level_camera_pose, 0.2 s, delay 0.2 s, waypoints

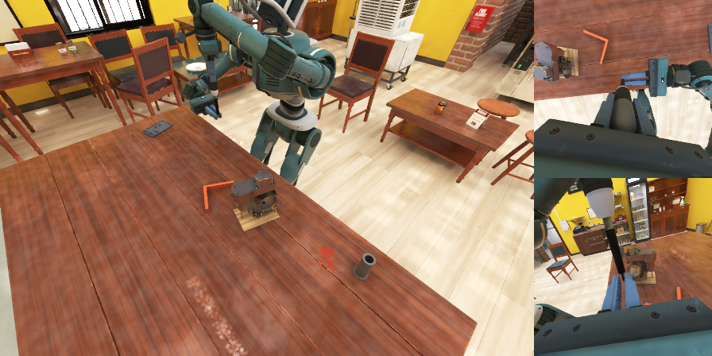R -199 497 874, 65 15 -74, -75 0 -66, 8. L -195 336 864, -1 100 -1, -37 1 93, 30. Base. Camera 766, 0 70 72, 100 -1 0
R450624468565515426425500434008 L451584466499600499463501593030 B500500500

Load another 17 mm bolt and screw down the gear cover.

R449624470566516426425500434009 L451584466499600499463501593000 B500501500
